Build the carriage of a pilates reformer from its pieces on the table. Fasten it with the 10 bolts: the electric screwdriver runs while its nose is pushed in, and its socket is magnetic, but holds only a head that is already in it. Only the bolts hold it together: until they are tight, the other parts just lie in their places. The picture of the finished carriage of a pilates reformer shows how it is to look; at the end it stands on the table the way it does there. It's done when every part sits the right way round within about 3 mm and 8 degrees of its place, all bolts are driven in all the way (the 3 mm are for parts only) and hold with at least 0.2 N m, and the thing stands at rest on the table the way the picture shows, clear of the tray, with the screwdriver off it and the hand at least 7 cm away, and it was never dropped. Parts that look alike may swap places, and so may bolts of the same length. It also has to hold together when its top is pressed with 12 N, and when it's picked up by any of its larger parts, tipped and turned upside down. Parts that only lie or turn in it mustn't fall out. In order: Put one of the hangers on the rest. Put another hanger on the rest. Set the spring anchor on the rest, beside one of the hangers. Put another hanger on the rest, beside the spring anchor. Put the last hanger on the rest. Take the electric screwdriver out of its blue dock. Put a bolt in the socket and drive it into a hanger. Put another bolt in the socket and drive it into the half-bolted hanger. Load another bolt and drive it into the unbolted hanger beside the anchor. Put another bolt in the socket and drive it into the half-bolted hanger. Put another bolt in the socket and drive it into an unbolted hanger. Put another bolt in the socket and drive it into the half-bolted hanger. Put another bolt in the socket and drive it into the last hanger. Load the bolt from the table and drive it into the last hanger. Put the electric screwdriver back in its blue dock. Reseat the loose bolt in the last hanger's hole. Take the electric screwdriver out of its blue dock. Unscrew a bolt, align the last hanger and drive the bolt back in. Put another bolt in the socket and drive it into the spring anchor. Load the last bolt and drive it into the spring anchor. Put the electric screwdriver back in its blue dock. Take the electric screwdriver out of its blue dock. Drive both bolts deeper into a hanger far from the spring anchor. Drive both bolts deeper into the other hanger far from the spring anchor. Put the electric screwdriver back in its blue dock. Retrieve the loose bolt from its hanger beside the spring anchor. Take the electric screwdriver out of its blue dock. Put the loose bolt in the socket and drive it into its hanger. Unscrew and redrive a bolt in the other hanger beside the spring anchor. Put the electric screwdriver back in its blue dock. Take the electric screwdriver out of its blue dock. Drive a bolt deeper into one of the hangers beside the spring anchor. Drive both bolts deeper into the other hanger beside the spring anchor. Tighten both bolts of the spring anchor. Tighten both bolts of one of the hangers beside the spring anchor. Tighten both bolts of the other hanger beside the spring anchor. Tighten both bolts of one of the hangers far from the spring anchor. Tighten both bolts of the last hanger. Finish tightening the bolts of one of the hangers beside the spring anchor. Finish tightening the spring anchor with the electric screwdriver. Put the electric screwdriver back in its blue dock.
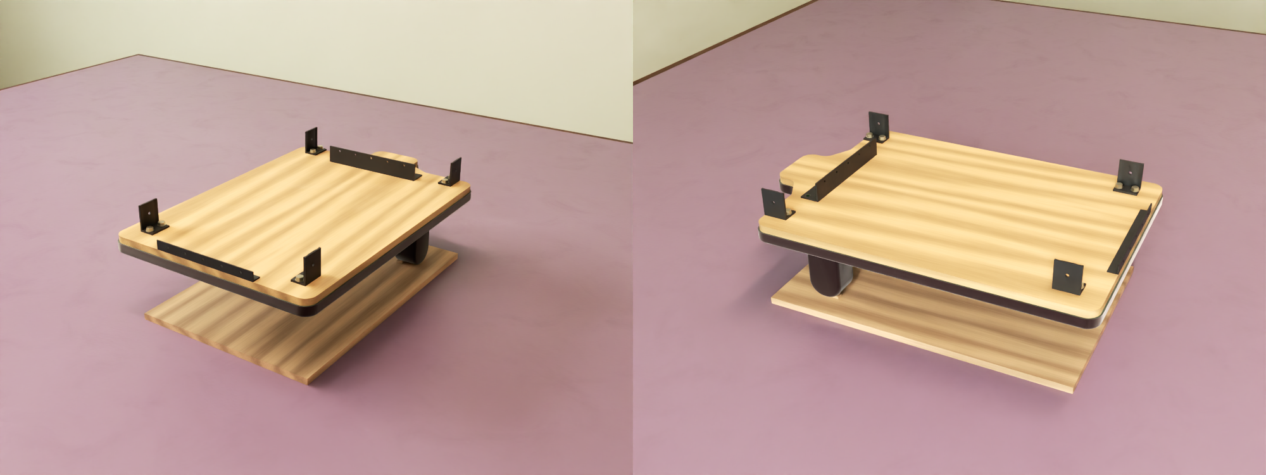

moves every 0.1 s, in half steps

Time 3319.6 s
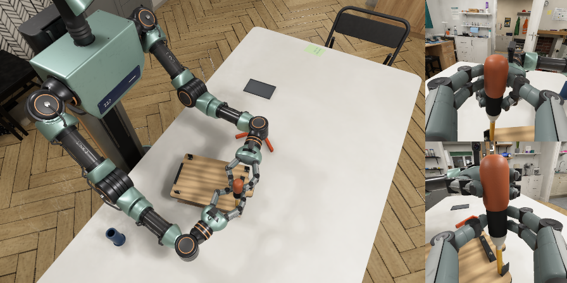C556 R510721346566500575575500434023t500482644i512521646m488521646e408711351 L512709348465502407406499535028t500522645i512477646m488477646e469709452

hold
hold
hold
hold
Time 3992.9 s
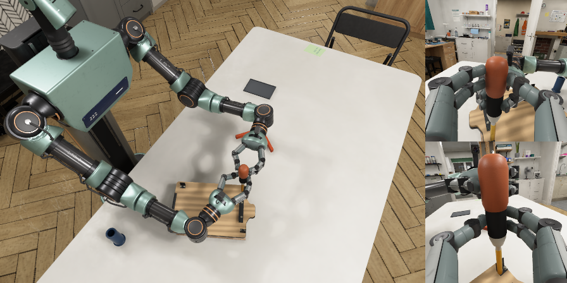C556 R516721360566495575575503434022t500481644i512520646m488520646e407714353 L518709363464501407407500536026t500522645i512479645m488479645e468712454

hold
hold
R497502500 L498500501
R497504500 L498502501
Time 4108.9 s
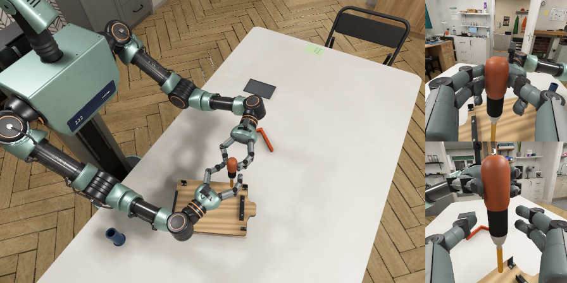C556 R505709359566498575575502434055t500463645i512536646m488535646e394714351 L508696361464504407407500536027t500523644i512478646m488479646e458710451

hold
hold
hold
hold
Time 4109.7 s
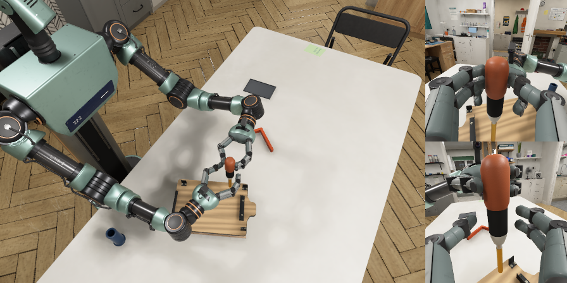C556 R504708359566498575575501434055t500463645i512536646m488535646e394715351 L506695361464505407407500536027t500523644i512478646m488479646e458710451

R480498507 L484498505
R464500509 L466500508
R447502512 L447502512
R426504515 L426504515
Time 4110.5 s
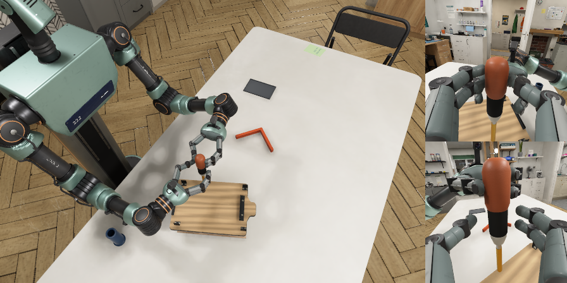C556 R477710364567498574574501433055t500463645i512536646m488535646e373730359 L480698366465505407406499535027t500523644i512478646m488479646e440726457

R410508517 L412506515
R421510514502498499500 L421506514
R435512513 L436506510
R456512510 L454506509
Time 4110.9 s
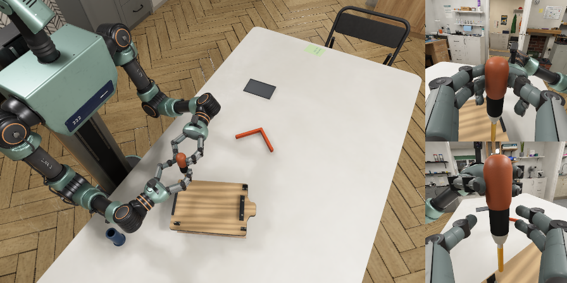C556 R462713367567498574574501433056t500463645i512536646m488535646e358736361 L465700369465505407406499535027t500523644i512478646m488479646e426733459

R475510506 L474508505
L488506504
L497502502502500499500
hold
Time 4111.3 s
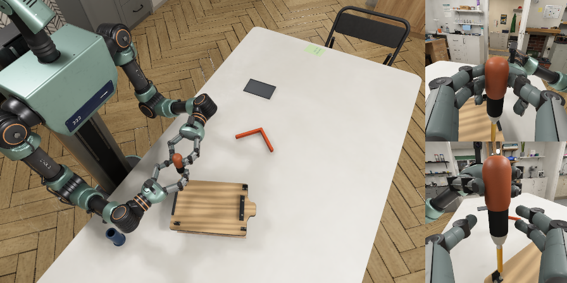C556 R460714367566498575575501434056t500463645i512536646m488535646e355736362 L463702369465506407406499535027t500523644i512478646m488479646e422734459

L498496501
R497498502
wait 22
Li500526489
hold
hold
hold
hold
hold
hold
hold
hold
hold
hold
hold
hold
hold
hold
hold
hold
hold
hold
hold
hold
Lt500468485
hold
hold
R498500501t500505500i500495500m500496500
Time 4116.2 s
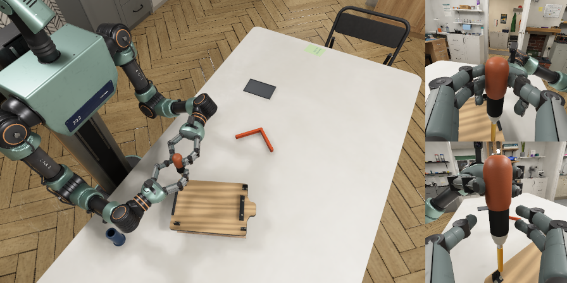C556 R460714367566498575575501434056t500463645i512536646m488535646e355736362 L463701369465506407406499535027t500523645i512479646m488479646e422734459

R500504500 L497500500
R500508497503500500500t500505500m500496500 L497504500
R502514496t500504499m500497500 L497514500
R502520496t500511498i500492499m500491499 L497520500
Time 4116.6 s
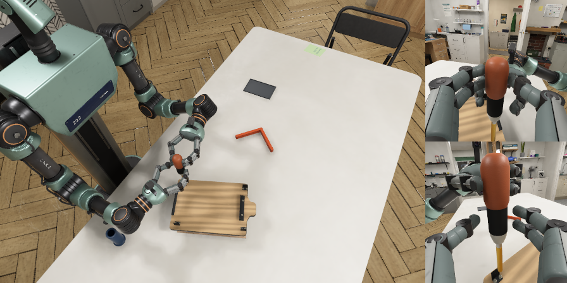C556 R461716367566497575575502434046t500468645i512531646m488531646e355736361 L463703369465506407406500535027t500523645i512479646m488479646e422734459

R502518499t500522493i500483496m500483496 L498518501
R498514501t500532487i500474492m500475492 L498512501
Rt500529487i500476492m500476492 Lm500528488
Rt500527487i500478492m500477492 L497500502
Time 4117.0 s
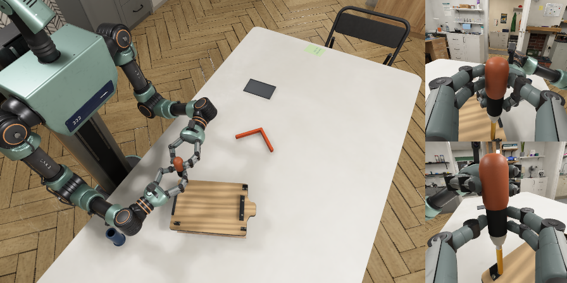C556 R461719367566497575575502434023t500481643i512521644m488521644e355736362 L463706369465506407406499535027t500523645i512479646m488479646e420734460

R498498501t500527487i500477492m500477492
hold
hold
hold
hold
hold
hold
hold
hold
hold
hold
hold
hold
hold
hold
hold
hold
hold
hold
hold
Rm500477491
hold
hold
Li500526490
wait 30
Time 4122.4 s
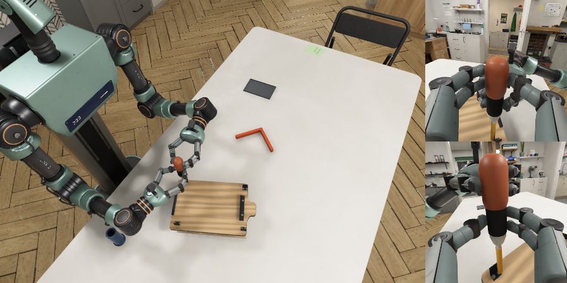C556 R461719367567497575575502434023t500481643i512520645m488521645e355736362 L463706369465506407406500535027t500523645i512479646m488479646e420735460

R500498503
R499500506 L498498507
R500500507 L497498510
hold
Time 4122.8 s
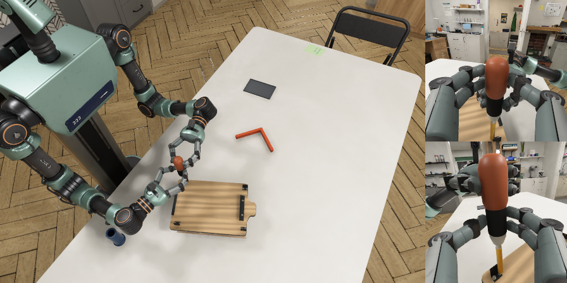C556 R461719368566497575575502434023t500480643i512520645m488521645e355737363 L463707370465506407406500535027t500523645i512479646m488479646e420735461

R500500503 L498498504
R500502500 L497500502
R500504500 L497502502
R500504500i500479492 L496502501
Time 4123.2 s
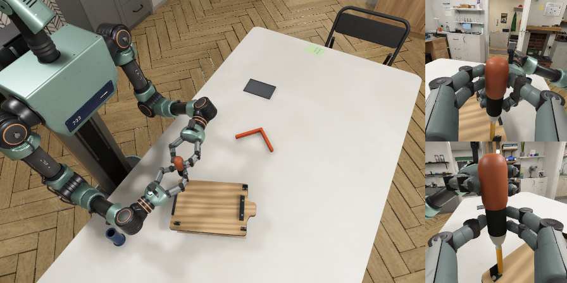C556 R461720368566497575575502434023t500480643i512520645m488520645e355737363 L463707370465506407406500535027t500523645i512479646m488479647e420735461

R498504501
R500504500 L496500501
R500504500 L497502502
R500504500 L497502502
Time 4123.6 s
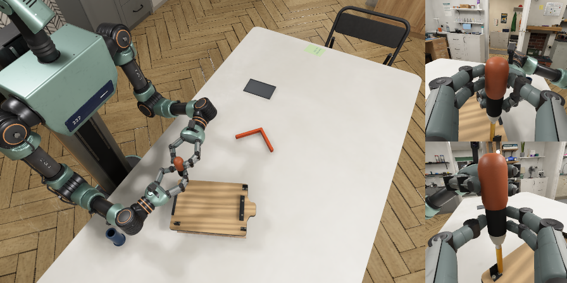C556 R461721368566496575575502434023t500480643i512520645m488520645e355737363 L463708370465506407406500535027t500523645i512478646m488478646e420735461

R500506500 L495504504
R500510500 L496506501
R500512500 L496508501m500528487
R500514500 L497510502t500469485
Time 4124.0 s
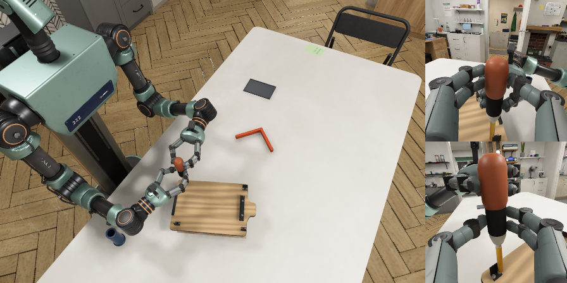C556 R461722368566496575575502434023t500480643i512520645m488520645e355737363 L463709370465506406406500535027t500523645i512478646m488478647e420735461

R501514502 L497510502
Lm500529487
R500506500 L498502501
R501500502t500528486 L498496501
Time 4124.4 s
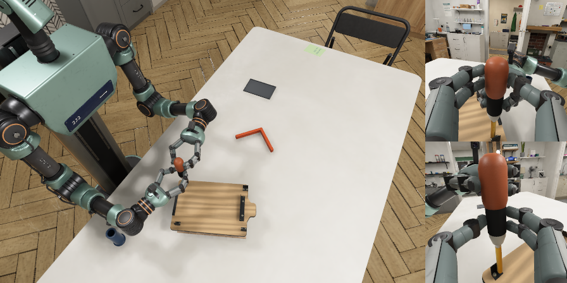C556 R461723368566496575575502434023t500480643i512520645m488520645e355737363 L463710370465506406406500535027t500523645i512478646m488478647e419735462

R503496500 L498494501
L498494501
R498498501 L496494501i500526489
R498498501
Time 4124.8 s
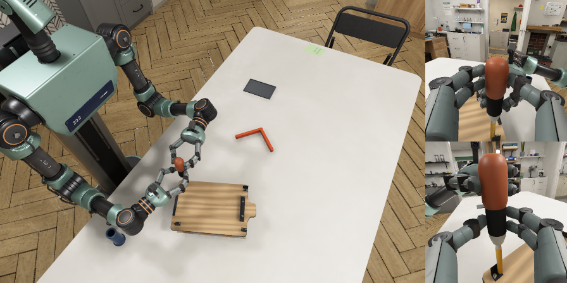C556 R461722368566497575575502434023t500480643i512520645m488520645e355737363 L463709370465506407406500535027t500523645i512478646m488478647e420735462

hold
hold
hold
hold
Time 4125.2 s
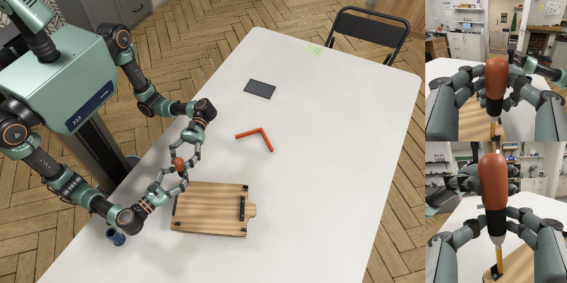C556 R461722368566497575575502434023t500480643i512520645m488520645e355737363 L463709370465506407406500535027t500523645i512478646m488478647e420735462

hold
hold
hold
R501500502500498500500t500519492i500486495m500485495 L497496502
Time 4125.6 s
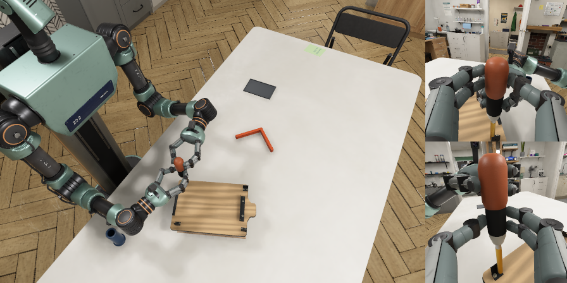C556 R461722368566497575575502434023t500480643i512520645m488520645e355737363 L463709370465506407406500535027t500523645i512478646m488478647e420735462

R500498500500492500500t500505498i500497499m500496499 L497496502500492500500
R502498499500488500500t500499500i500501500m500501500 L495494504498488501500
R500498500500490500500t500498500i500502500m500502500
Rt500498500i500504500m500504500 L496494501
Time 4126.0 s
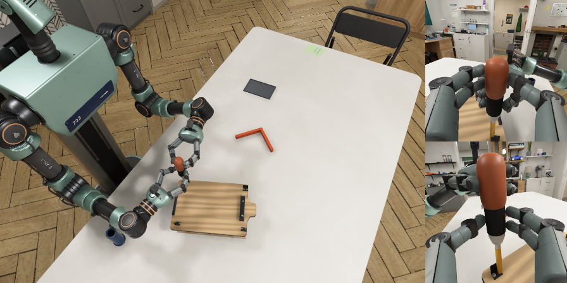C556 R461722368561496579579502439028t500477644i512521645m488522645e358736361 L463709370470505405405500530027t500523645i512478646m488478647e417736463

R498496501t500496500i500506500m500505500
Rt500494501i500506501m500506501 L498494501
Rt500493501i500505501m500505501 L498492501
R497496502t500496501i500504501m500504501
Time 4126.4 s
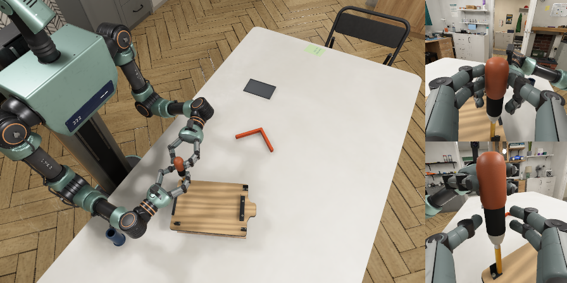C556 R462722367561497579579502439040t500470645i512528646m488528646e358736361 L463708370470505405405500530027t500523645i512478646m488478646e417736462

R497494502t500498501 L498492501
R498494501 L497494502
R498494501 L498494501
R498492501 L498494501
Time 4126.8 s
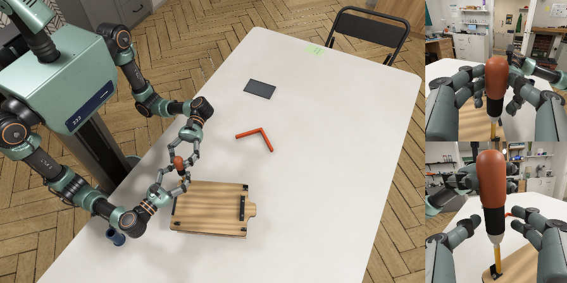C556 R461721368561497579579502439043t500469645i512529646m488529646e358736361 L463707370470505405405499530027t500523645i512478646m488479646e417736462

R498492501500504500500 L500492500500504500500
R498492501500508500500 L498490501500506500500
R496492501500510500500 L500490503500508500500
R496492501500508500500 L500492503500508500500
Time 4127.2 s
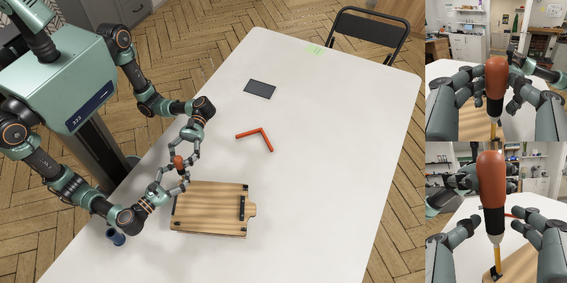C556 R461719367565497576576502435043t500469645i512529646m488529646e356736362 L463706370466505406406499534027t500523645i512478646m488479646e419735461

hold
hold
hold
hold
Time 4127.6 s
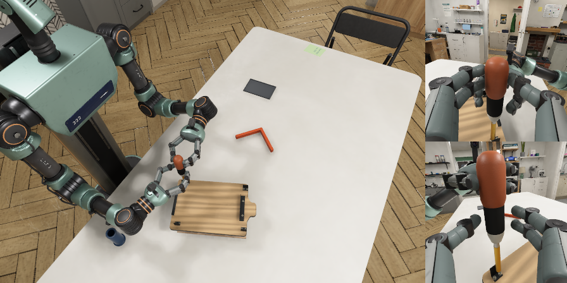C556 R461719367566497575575502434043t500469645i512529646m488529646e355736362 L463706370464505407407499536027t500523645i512478646m488479646e421735461

hold
hold
hold
hold
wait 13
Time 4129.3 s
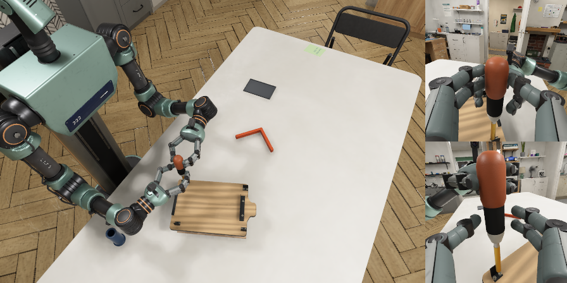C556 R461719367566497575575502434043t500469645i512529646m488529646e355736362 L463706370465505407407499535027t500523645i512478646m488479646e421735461

hold
R498496501499500498500
hold
R498496501496500498500
R498496501t500502500i500498500m500498500
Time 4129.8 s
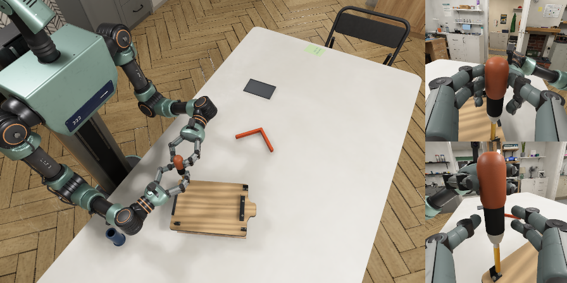C556 R461719367566497575575501434043t500469645i512529646m488529646e355736362 L463706370465505407407499535027t500523645i512478646m488479646e421735461

R498498501t500505500i500496500m500496500 L497498500
R499500498m500496500 L498500497
Rt500505500i500496500m500496500
Rt500505500i500496500m500496500
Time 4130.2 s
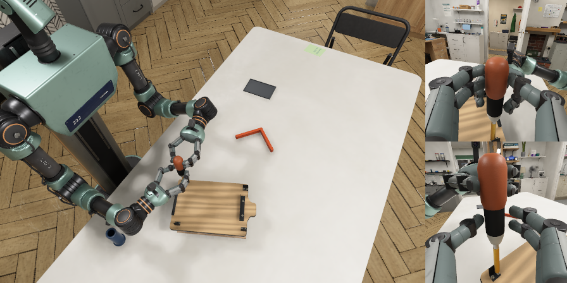C556 R461719367566497575575500434034t500474645i512526646m488525646e356736362 L463706369465505407407499535027t500523645i512478646m488479646e420735460

Rt500505500i500496500m500496500
Rt500499500i500496500m500496500
Rt500499500i500496500m500496500
Ri500496501m500496501
